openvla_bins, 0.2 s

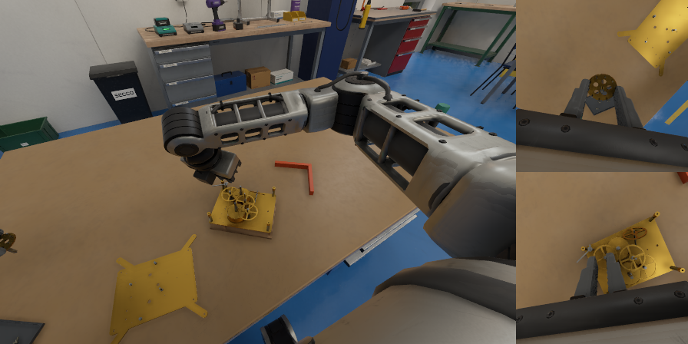R -82 12 495, 16 35 92, 92 27 -26, 14. L -429 113 309, 5 66 75, 72 49 -48, 37. Base. Head -25 45. Camera 495, 0 -71 -71

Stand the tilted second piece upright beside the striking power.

134 125 127 124 128 128 33 134 126 132 128 128 128 64 128 128 128 128 128
